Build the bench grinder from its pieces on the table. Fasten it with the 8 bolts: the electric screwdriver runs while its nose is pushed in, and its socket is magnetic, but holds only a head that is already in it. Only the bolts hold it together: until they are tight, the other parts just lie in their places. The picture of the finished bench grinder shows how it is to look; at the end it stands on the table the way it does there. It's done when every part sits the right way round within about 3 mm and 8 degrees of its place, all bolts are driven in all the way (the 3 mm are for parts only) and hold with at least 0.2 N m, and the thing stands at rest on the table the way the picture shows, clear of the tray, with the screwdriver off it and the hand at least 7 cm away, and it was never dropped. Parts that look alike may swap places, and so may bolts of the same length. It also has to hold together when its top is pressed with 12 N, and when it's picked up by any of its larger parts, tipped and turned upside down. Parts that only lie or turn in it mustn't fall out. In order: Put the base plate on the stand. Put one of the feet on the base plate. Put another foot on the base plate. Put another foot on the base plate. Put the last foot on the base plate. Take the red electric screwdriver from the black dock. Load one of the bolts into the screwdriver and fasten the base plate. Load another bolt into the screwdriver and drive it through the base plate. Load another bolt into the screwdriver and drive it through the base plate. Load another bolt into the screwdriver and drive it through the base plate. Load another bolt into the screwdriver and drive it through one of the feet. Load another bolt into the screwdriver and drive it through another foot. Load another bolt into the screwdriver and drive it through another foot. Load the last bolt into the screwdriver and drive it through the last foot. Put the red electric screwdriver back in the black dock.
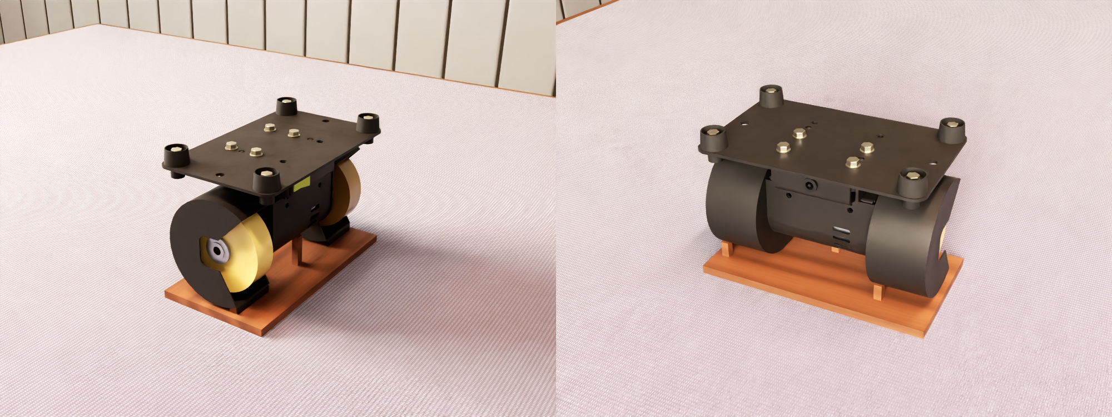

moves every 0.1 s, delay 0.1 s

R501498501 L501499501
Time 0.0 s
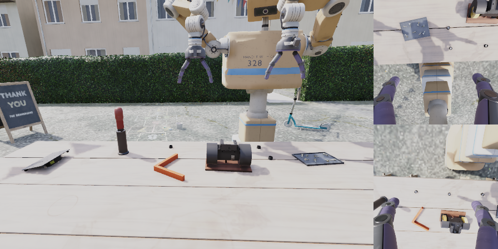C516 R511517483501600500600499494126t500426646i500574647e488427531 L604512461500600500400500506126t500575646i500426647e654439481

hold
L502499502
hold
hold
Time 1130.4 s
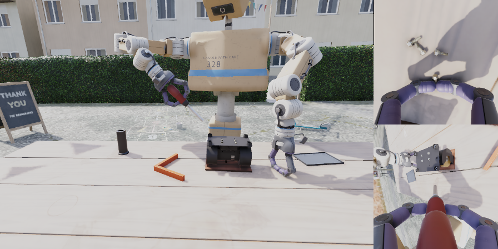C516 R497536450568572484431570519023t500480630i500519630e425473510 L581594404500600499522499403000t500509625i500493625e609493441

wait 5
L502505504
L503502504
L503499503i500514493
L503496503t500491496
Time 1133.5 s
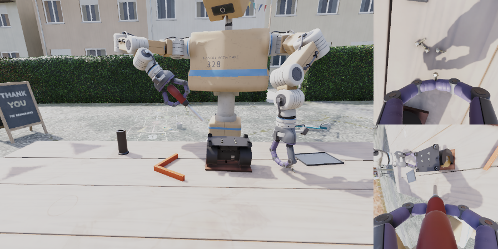C516 R497536449568572484431570519023t500480630i500519630e425473511 L581587405500600500522499403000t500507629i500494629e613486439

L502501502t500496498i500507496
L502503502i500508495
L501506502t500495498
L501507502t500497499i500506497
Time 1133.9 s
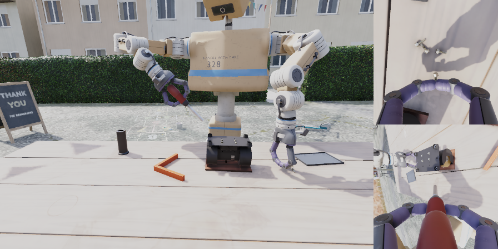C516 R497536449568572484431570519023t500480630i500519630e425473511 L582588405500600500522500403000t500507629i500494630e613488439

L501508502t500498499i500504497
L501507502500500500500
L501505502
L501502501i500505497
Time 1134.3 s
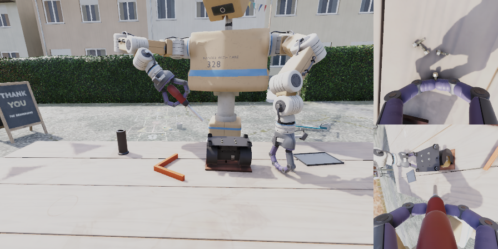C516 R497536449568572484431570519023t500480630i500519630e425473511 L582592405501600500522500403000t500506629i500493630e611490440

L501500501
hold
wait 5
Lt500499500i500502499
Lt500499500i500501500
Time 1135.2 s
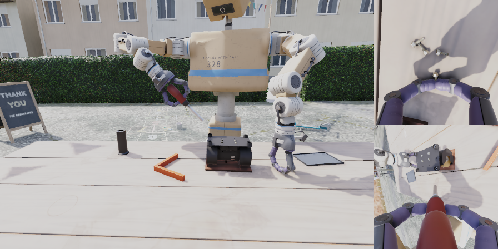C516 R497536449568572484431570519023t500480630i500519630e425473511 L581592405501600500522500403000t500507629i500493630e611491440

Lt500502500i500498500
Lt500503500
Li500498500
Li500498500
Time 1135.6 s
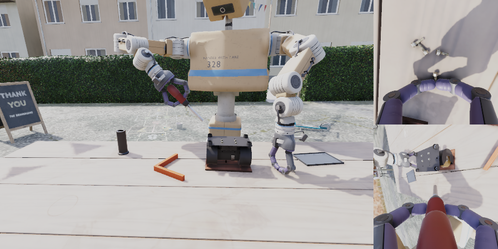C516 R497536449568572484431570519023t500480630i500519630e425473511 L581592405501600500522500403001t500509629i500492630e611491440

Lt500501500
hold
Lt500503501i500497501
hold
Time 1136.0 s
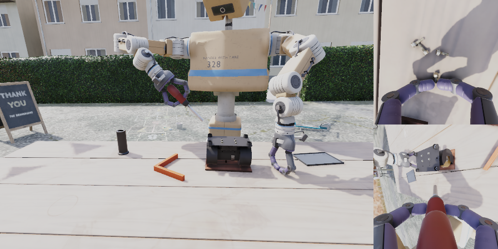C516 R497536449568572484431570519023t500480630i500519630e425473511 L581592405501600500522500403003t500510630i500490630e611491440

L502498502
Lt500501500
L502497501i500499500
L501493501
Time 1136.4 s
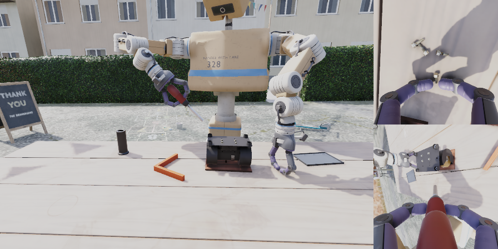C516 R497536449568572484431570519023t500480630i500519630e425473511 L582592405501600500522500403008t500513630i500488631e611491440

L501489501
L502488501
L502488501
L501490501
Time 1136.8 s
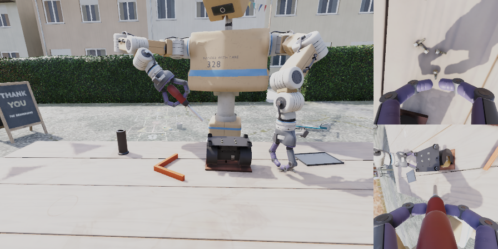C516 R497536449568572484431570519023t500480630i500519630e425473511 L582588405500600500522500403008t500513630i500488631e613487439

L502494501
hold
hold
hold
hold
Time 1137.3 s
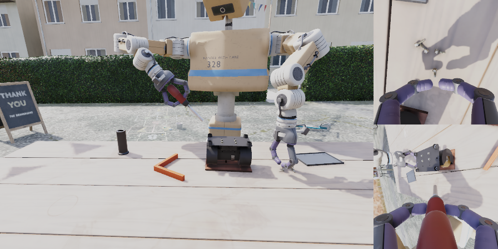C516 R497536449568572484431570519023t500480630i500519630e425473511 L582586405501600500522500403008t500513630i500488631e613486439

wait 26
L501499502
L500503503
L500506503500501500500
L501508503500502500500
L501508503500502500500
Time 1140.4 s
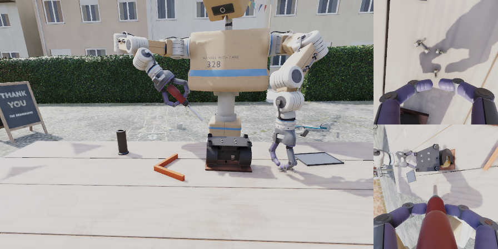C516 R497536449568572484431570519023t500480630i500519630e425473511 L582589405501600500521500402008t500513630i500488631e612488439

L501507503
L501505502
L502505501
L502505501
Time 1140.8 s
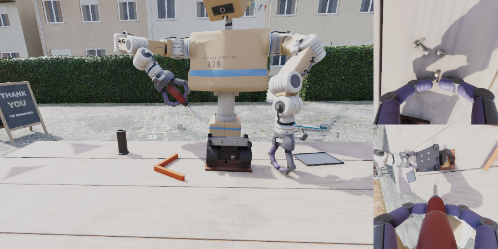C516 R497536449568572484431570519023t500480630i500519630e425473511 L582592405501600500520500402008t500513630i500488631e611491440

L502505502
L501506502
L501508502t500501501
L501510502t500501501i500500501
